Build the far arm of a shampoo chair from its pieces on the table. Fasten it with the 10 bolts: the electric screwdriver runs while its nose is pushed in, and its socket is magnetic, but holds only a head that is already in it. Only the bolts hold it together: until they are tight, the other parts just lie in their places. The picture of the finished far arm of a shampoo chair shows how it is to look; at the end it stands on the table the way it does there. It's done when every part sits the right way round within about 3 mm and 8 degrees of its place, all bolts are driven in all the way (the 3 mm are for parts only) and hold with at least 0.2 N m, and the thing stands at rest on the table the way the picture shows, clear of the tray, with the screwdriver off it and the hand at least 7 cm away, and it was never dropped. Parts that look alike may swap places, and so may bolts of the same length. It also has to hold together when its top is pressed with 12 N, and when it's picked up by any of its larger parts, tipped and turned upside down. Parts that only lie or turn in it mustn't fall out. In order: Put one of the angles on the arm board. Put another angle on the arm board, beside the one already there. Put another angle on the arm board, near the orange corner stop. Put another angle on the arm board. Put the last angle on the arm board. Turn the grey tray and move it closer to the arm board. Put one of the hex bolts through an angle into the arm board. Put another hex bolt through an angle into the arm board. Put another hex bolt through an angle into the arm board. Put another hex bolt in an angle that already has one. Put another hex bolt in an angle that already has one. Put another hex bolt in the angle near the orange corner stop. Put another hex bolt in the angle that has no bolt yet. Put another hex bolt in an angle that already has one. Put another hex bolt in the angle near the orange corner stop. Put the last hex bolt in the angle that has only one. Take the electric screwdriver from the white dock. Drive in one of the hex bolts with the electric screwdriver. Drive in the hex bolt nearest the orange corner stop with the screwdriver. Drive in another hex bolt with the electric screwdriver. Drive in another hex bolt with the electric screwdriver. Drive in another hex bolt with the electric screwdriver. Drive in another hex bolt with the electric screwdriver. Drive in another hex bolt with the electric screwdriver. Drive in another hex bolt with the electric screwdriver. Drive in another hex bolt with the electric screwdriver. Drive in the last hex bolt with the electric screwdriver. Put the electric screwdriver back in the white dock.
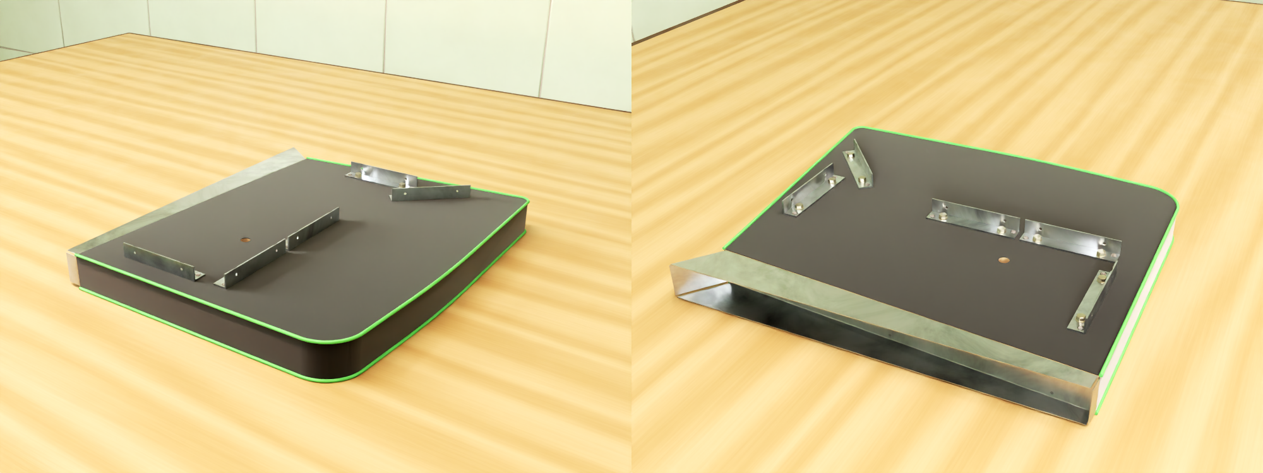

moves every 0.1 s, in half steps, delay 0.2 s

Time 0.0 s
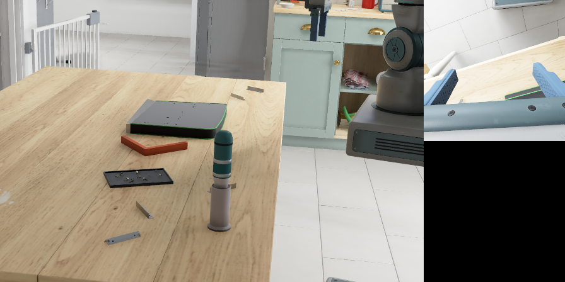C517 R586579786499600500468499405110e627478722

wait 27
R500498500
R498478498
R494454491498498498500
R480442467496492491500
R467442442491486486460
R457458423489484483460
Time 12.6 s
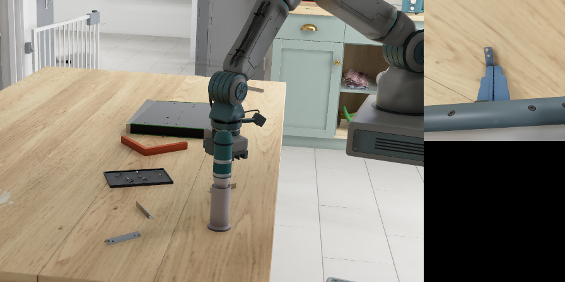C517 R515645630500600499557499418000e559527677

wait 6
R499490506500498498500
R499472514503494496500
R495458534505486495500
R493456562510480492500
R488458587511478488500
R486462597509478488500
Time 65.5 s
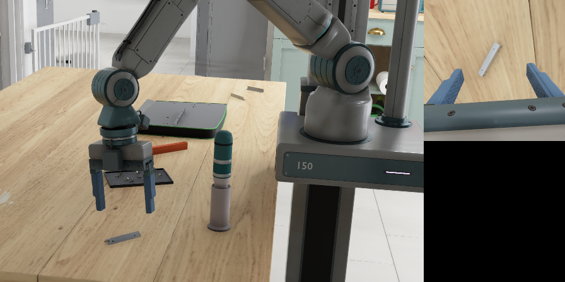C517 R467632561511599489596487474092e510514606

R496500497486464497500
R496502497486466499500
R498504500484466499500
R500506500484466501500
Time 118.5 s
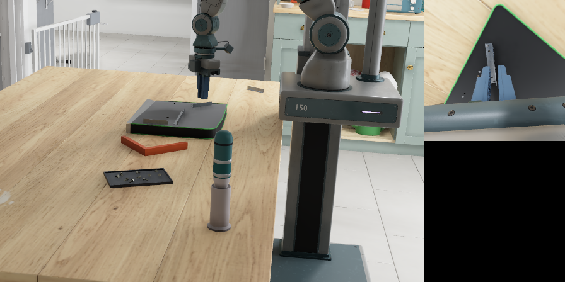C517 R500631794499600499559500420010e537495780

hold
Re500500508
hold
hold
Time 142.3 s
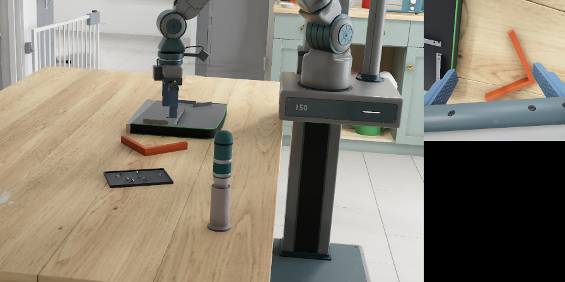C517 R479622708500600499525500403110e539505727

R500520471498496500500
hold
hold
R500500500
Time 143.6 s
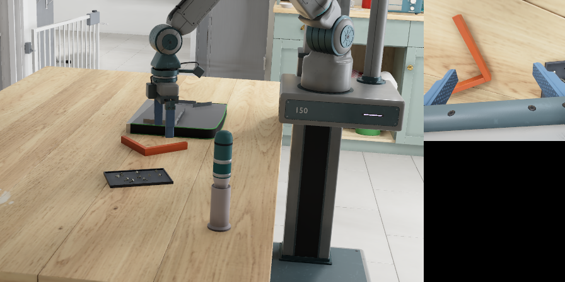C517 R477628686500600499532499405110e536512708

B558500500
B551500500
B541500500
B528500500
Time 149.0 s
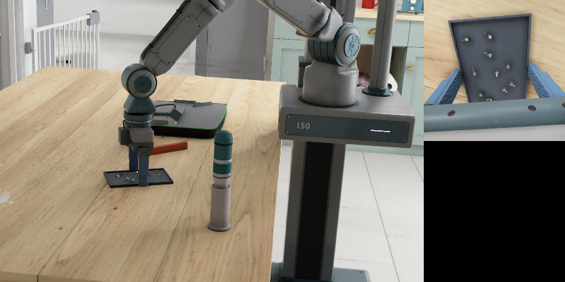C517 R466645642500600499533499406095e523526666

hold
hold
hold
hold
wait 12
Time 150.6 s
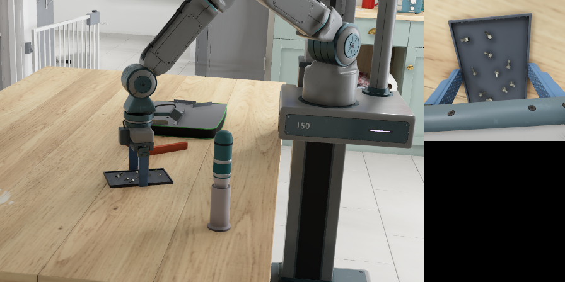C517 R466645642500600499533499406096e523526666

hold
hold
hold
hold
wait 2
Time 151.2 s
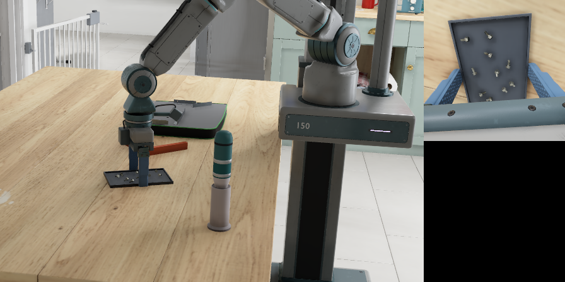C517 R466645642500600499533499406096e523526666

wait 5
R500496500
R500490500
R500484500500506500500
R502478500500514500500
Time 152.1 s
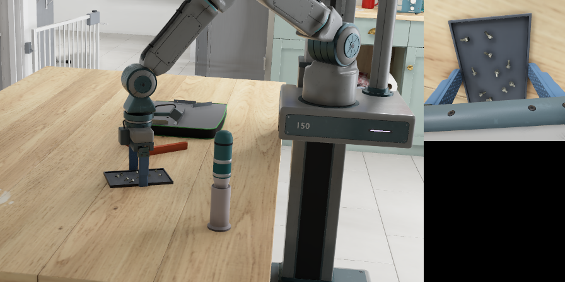C517 R466645642500600499533499406096e523526666

R504476503500524500500
R505474505500532500500
R505476505500536502500
R507480506500536502500
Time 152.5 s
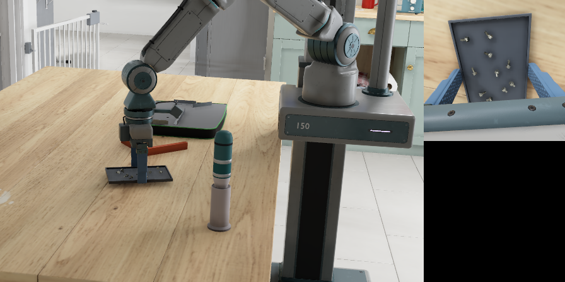C517 R466643642500600499526499403096e524525666

R511486506500536500500
R510486510500536500500
R512486511500534500500
R512486511500534500500
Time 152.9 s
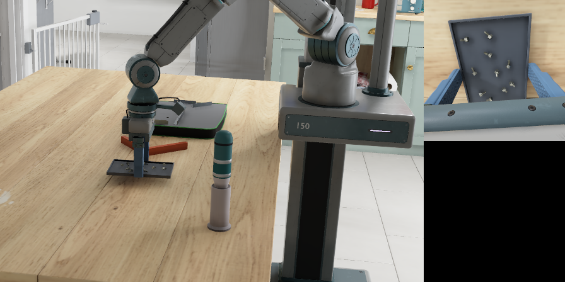C517 R468640643499600499495499400096e527522664

R514486511500536500500
R514486513500536500500
R516488512500536500500
R516490514500536500500
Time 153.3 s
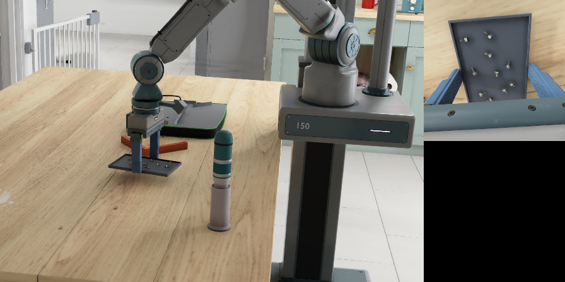C517 R470638645499600500469499405096e531520663

R518490514500536500500
R518488514500536500500
R518490514500536500500
R518492514500534500500
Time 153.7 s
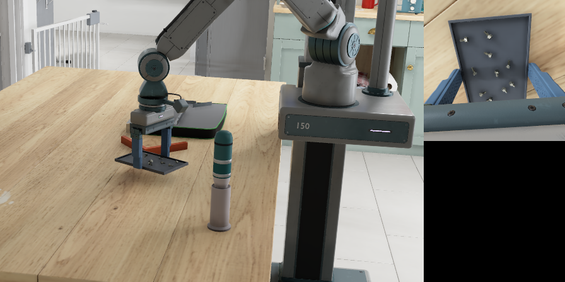C517 R473637648499600500444499417096e534518662

R519492514500534500500
R519490516500536500500
R521492515500536500500
R521494517500536500500
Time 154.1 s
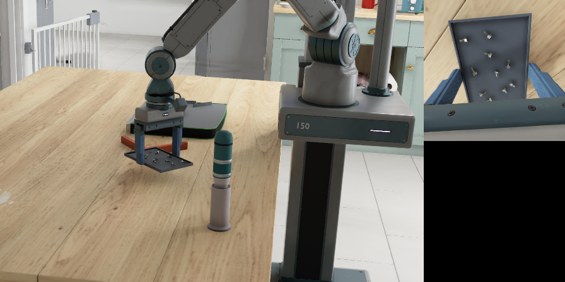C517 R477636650499600500424499435096e537516661

R521496515500536500500
R521496517500536500500
R521494517500534500500
R521496515500534500500
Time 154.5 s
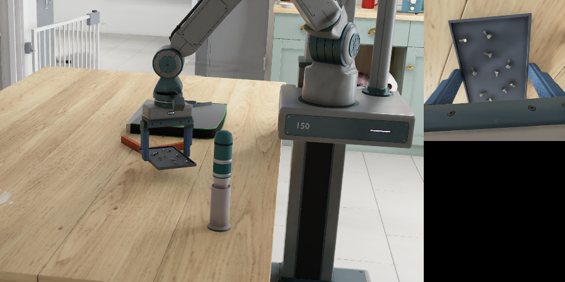C517 R481636654499600500409499459096e540514660

R521498515500536500500
R521498517500536500500
R521498515500536500500
R521500517500536500500
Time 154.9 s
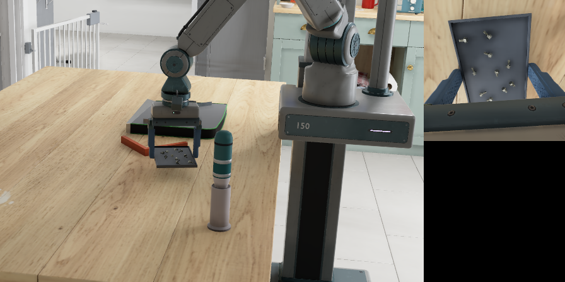C517 R485637657499600500401499484096e543513659

R521502515500536498500
R521502515500536498500
R519504514500536500500
R518508512500534500500
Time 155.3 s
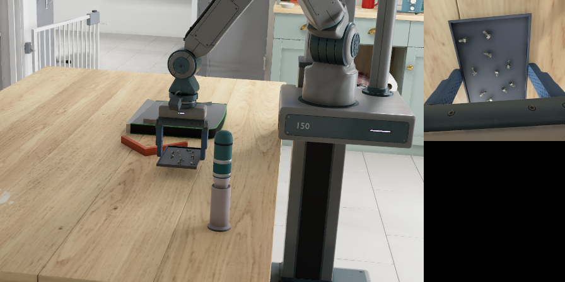C517 R489638660499600500401499512096e546512658

R516512510500534500500
R514512509500534500500
R509510506500524500500
R504508503
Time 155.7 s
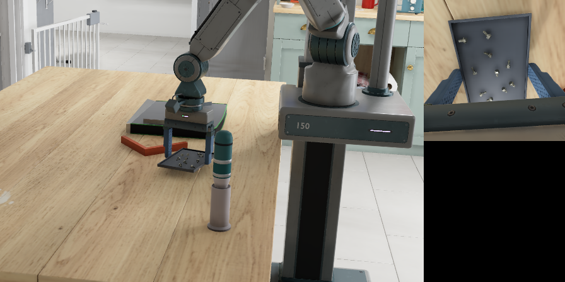C517 R493641663500600501408500538096e547513657

R502508502500502500500
R502504502
R500502500
R500500500
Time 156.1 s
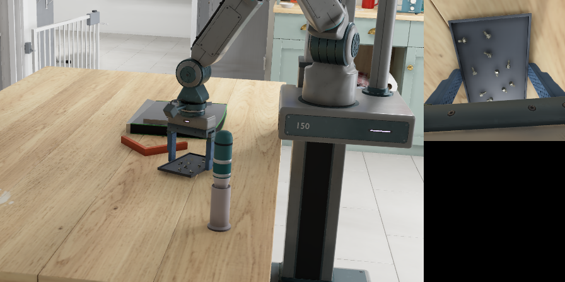C517 R494644664500600501412500548096e546515655

R500498500
hold
hold
hold
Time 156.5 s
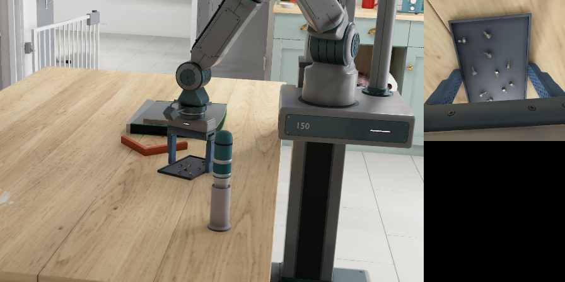C517 R494645664500600501412500548096e545516655

Re494494511
R500496500
R500498500
hold
hold
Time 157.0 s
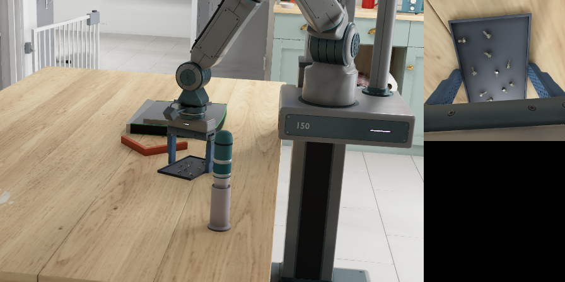C517 R494645664500600501412499548096e545516656

hold
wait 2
R500502500500500500514
hold
R502498500
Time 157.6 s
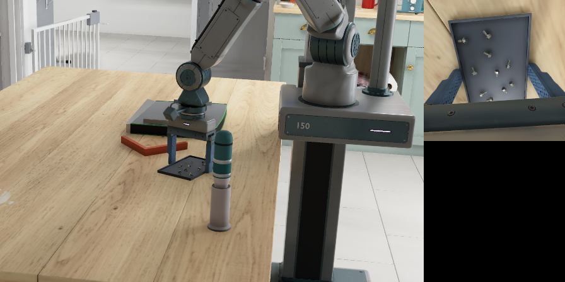C517 R494645663500600501412499548096e545516656

R502490500
R500480500
R500472500
R500470500
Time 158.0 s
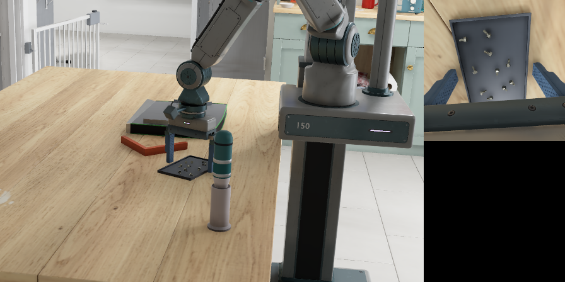C517 R494644664500600501412499548110e545515656

R500480500
hold
R500500502
hold
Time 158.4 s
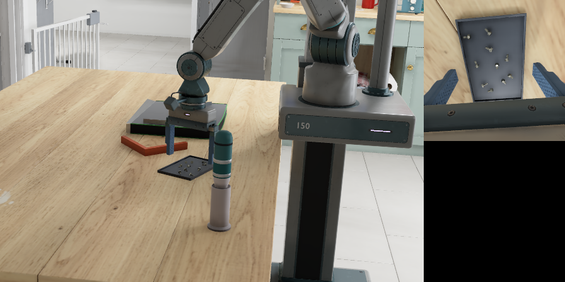C517 R494639663500600501412499548110e548512657

Re496496507
hold
hold
hold
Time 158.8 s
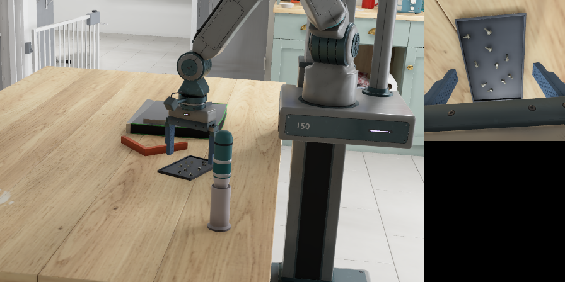C517 R494639664500600501412499548110e548512657

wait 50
R500494498498498500500
R500482498492494498500
R497474495485488495500
R493472492477484493500
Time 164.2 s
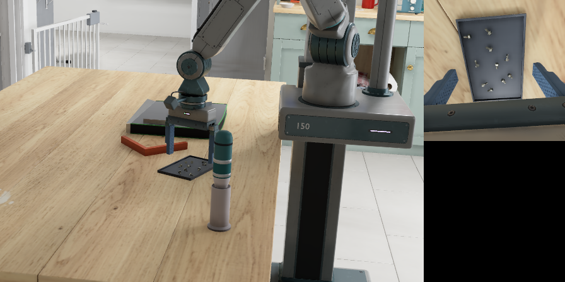C517 R494638663500600500412500547110e548511658

R490476490473482494460
R490482490468482495460
R490488488468482497460
R490490488467484499500
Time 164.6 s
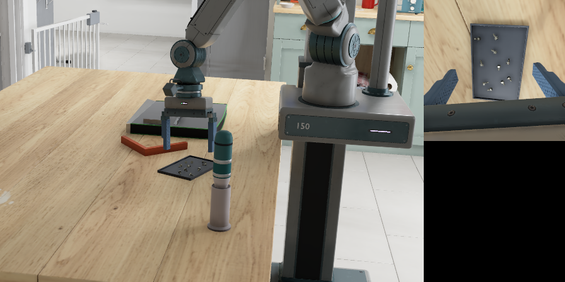C517 R493633662505598482407511535110e543506668

R491494486467484501500
R492498488467484503500
R492500488469484504460
R493500486468484506460
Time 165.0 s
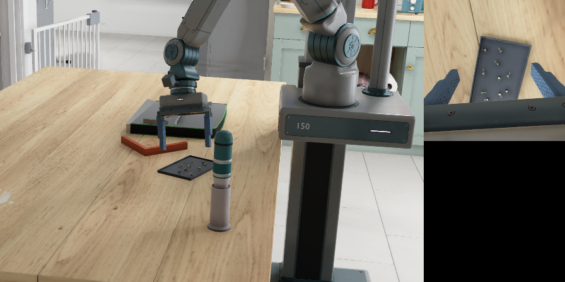C517 R491631659509591460404518519089e534504679

R493502486468486508460
R494506489468486508481
R494508491468484508500
R496510491467484509500
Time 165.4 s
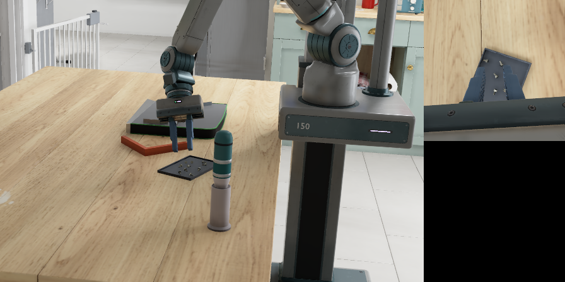C517 R489632656511580441401516504016e525508687

R496512491467486509500
R498514491467486509500
R497518493469484510500
R499522494469484512500
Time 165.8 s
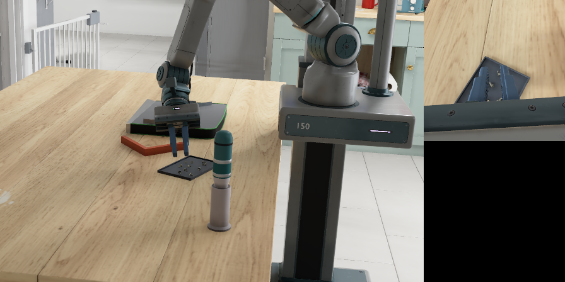C517 R488634655513565425401509490016e515515693

R499522496476488509500
R500520498487492503500
R500512500496496501500
R500506500
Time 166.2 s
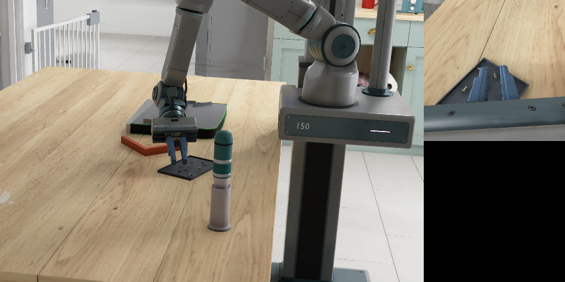C517 R488638654518550415402499479016e506526698

R500502500
hold
hold
hold
hold
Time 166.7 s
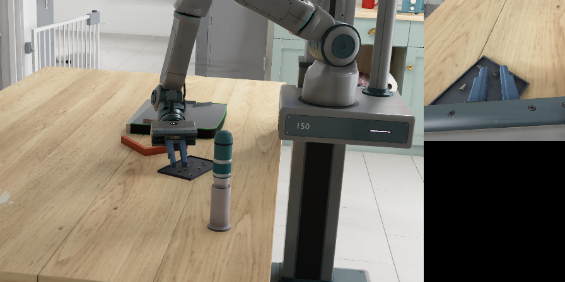C517 R488640654518549415402499478016e504529699

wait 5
R500500500500500500494
R500504498500494500500
R501510494502486498500
R502512492502486498500
R502510492
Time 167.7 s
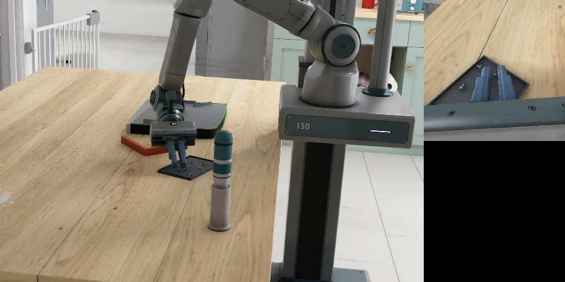C517 R488640653521550416403499475010e504529698

R503510496
R503508496
R500504498
R500504500500500500490
